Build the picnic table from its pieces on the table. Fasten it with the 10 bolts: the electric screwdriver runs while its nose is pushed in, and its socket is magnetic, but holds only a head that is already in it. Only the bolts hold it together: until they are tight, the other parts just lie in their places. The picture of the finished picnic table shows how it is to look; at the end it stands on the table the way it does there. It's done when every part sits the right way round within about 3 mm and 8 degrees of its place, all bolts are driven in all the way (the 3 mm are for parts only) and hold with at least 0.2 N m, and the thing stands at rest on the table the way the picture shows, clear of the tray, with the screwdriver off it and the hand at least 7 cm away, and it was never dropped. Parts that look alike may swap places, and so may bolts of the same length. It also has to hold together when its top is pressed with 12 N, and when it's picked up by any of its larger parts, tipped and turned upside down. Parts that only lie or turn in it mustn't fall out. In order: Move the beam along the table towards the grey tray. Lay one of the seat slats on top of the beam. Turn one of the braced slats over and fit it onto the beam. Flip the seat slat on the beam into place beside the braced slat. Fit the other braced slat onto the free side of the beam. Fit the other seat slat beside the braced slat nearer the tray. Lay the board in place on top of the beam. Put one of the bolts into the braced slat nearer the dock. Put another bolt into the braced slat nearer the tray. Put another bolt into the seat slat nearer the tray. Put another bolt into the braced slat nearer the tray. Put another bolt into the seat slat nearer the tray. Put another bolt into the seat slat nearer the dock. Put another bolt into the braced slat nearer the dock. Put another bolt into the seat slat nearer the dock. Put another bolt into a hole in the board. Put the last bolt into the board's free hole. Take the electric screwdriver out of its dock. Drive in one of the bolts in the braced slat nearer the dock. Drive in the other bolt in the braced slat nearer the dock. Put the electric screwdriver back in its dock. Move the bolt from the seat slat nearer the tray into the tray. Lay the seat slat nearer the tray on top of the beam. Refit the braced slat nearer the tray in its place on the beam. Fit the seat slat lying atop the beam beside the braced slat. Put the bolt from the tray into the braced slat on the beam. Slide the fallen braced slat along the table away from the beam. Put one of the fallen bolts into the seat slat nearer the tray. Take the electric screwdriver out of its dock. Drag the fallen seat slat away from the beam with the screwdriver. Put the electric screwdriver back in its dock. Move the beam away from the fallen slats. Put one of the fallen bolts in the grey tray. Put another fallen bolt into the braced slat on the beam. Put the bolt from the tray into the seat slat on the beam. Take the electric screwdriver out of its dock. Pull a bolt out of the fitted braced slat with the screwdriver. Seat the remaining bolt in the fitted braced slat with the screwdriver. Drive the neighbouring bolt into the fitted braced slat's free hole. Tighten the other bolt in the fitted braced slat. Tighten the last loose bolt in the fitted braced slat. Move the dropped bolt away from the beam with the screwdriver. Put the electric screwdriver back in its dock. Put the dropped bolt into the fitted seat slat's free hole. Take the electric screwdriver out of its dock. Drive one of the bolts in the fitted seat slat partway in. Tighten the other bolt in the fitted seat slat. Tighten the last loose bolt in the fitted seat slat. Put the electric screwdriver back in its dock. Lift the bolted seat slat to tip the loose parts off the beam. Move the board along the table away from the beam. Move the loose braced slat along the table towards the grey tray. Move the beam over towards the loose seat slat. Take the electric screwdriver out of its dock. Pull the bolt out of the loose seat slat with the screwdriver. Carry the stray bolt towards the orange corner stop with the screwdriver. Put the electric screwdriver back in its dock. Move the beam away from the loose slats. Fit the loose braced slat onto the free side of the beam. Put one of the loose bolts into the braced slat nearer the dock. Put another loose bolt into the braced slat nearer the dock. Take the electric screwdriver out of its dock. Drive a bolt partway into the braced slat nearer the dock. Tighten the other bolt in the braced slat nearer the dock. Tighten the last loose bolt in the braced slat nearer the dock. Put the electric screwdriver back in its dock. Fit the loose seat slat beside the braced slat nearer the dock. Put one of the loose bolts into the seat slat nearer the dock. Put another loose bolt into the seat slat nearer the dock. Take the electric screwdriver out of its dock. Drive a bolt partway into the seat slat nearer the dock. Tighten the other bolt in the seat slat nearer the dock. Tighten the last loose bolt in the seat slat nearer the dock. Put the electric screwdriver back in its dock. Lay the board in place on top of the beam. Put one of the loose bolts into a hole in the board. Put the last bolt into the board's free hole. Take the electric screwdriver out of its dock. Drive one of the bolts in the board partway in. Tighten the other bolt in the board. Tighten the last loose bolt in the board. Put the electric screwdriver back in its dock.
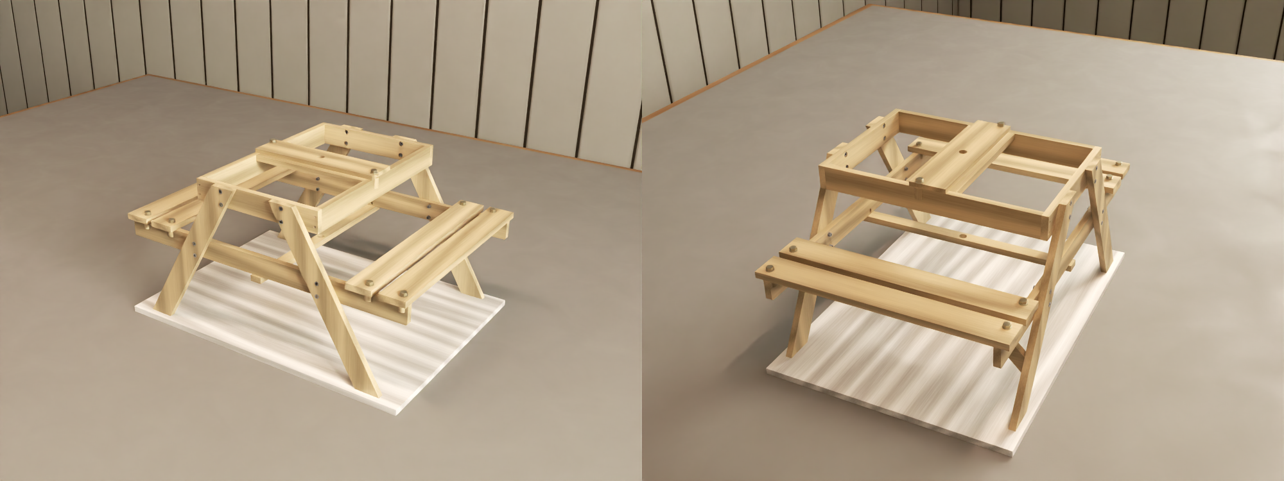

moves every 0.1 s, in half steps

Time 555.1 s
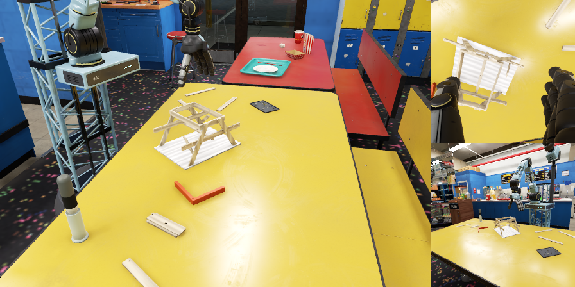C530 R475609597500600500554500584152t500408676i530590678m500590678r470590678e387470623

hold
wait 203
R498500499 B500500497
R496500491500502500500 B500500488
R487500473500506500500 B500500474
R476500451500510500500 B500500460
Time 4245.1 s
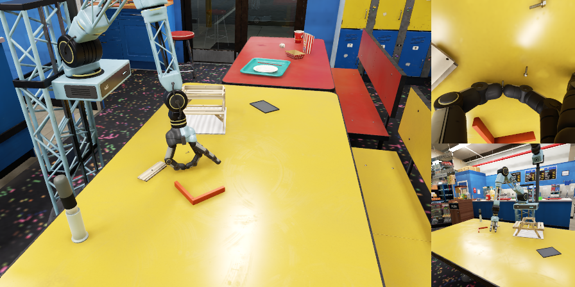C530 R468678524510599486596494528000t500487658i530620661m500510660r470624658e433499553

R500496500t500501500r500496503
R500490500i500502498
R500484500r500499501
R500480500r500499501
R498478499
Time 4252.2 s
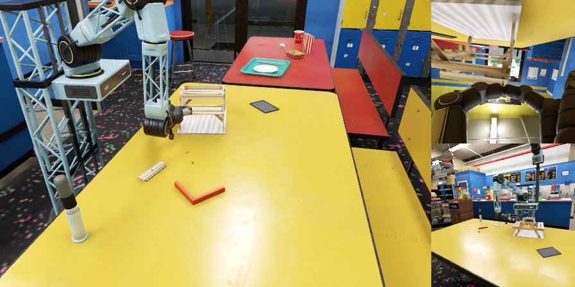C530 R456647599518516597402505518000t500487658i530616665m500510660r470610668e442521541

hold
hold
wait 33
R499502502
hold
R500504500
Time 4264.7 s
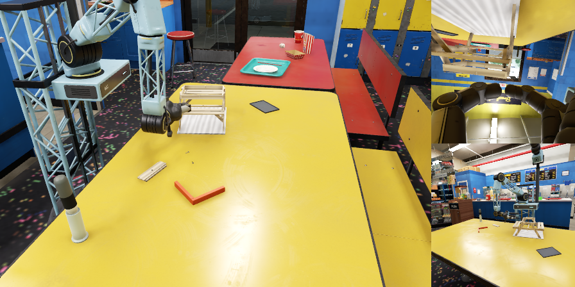C530 R455642596519516597402504518004t500485658i530624657m500513660r470624657e439515542

hold
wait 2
Rt500498502i500499501m500501502
Rt500485513i500493506m500511509
Rt500460522i500481514m500541521
Rt500436518i500472518m500565517
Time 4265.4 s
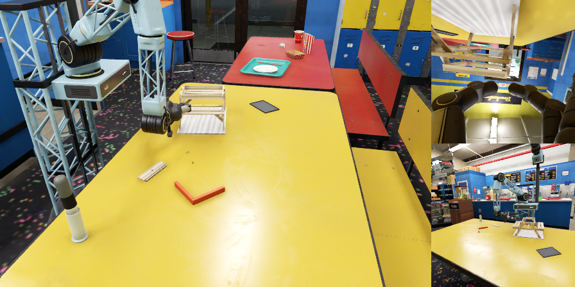C530 R455642596518516597402505518031t500472670i530617663m500526671r470624657e439516542

Rt500439507i500473515m500563507
Rt500459499
Rt500479495m500518496
Rt500489496
hold
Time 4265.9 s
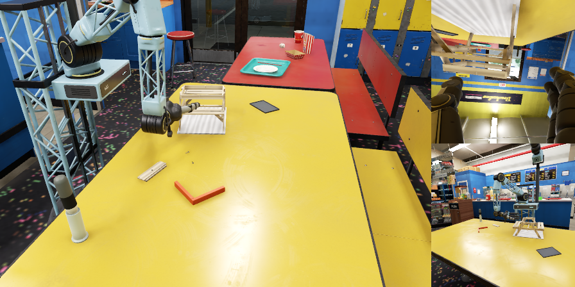C530 R455642596518516597402505518152t500411677i530591678m500590678r470624657e439516542

Rt500496499
hold
hold
hold
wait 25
R499498497t500502500i500498500m500498500
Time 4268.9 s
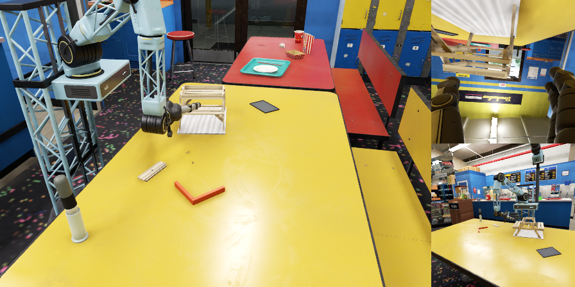C530 R455642596518516597402504518152t500407676i530591678m500590678r470624657e439516542

R497496489500504504500t500505500i500494500m500494500
R492490477501508507500t500508500i500491500m500491500
R481484458500514513500t500510499i500490500m500490500
R475478441501522519500t500510499i500490500m500490500
R471472428503528524500t500509500i500490500m500490500
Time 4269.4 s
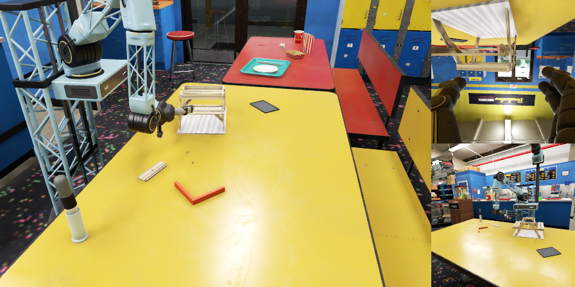C530 R451638585529518594405492531132t500420676i530576678m500576678r470624657e433511539

R467470417501530528500t500507500i500490500m500490500
R468472412501532528500t500506500i500489500m500489500
R467474414503532529500t500506500i500489500m500489500
R466478411503532529500t500507500i500489500m500489500
R466478411503532529500t500508500i500489500m500489500
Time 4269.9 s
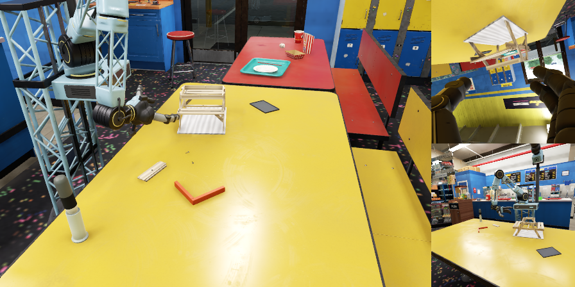C530 R442631561550528582425468557107t500429677i530560678m500560678r470624657e420501536

R465476413502534530500t500509499i500488500m500489500
R465476413500534530500t500509499i500488500m500488500
R465476413501534528500t500510500i500488500m500488500
R465478409503532529500t500510500i500495500m500495500
R465478409502532530500t500510500i500495500m500495500
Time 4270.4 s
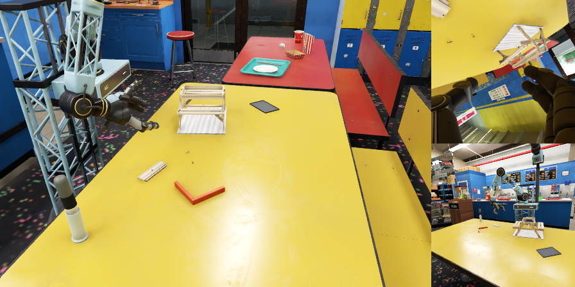C530 R433625538563541566454451574081t500441676i530545678m500545678r470624657e408492538

R466480411500534530500t500510500i500496500m500496500e481472524
R467480414500534530500t500510500
R469480413500532530500t500501500i500499500m500499500
R469478413500532530500t500506499i500494499m500493499r500498502
R468478415500534530500t500515498i500487498m500487498r500493506
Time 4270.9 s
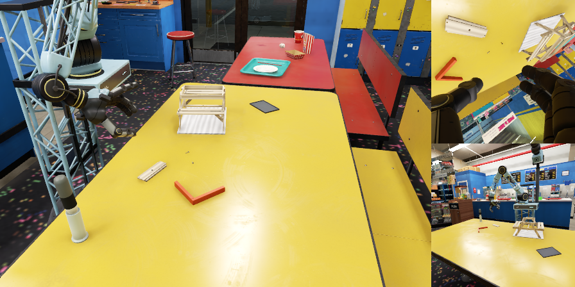C530 R423619511566561544499443582064t500452676i530540678m500539678r470624658e404485544

R469482413500534530500t500523495i500482496m500482496r500493506
R468484411500534530500t500502501i500504501m500505501r500502498
R470484411502534530500
R472484412501532532500t500490502
R470486411499532531500m500505500
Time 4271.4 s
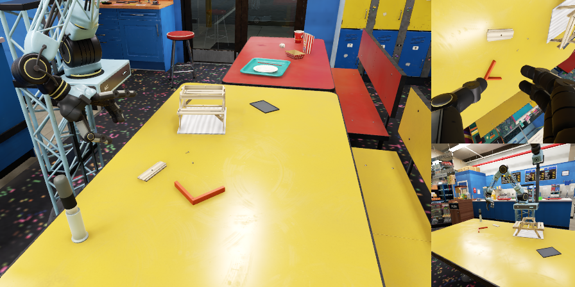C530 R414615487557578526540447575060t500458676i530540678m500541678r470624657e404482549

R469486409499534531500t500498500i500502500
R469486409499534531500
R474490409499534531500
R476492410500532530500
R474492409499532531500
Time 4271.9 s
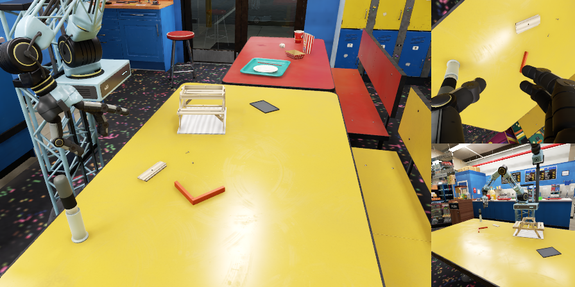C530 R406612462539591511574462556062t500456676i530541678m500542678r470624657e412487547

R474494409499534531500
R474496409499534531500
R472500408502532530500
R475504412500530530500
R480512428500526525500
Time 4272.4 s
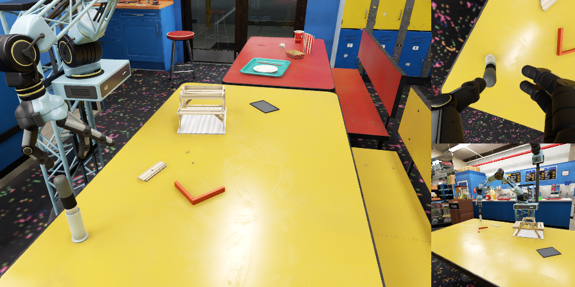C530 R397611437515599504594485529062t500456676i530541678m500542678r470624657e423502538

R484516446499520520500
R488516467499512511500
R495514484499504506500
hold
hold
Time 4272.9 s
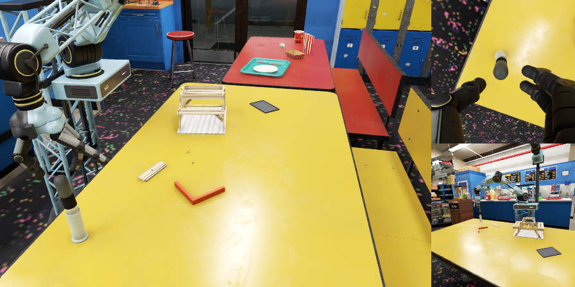C530 R395614431507600504597492522062t500456676i530541678m500542678r470624657e427511533

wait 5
R500500500
hold
R500506500
R500516500
R499534502
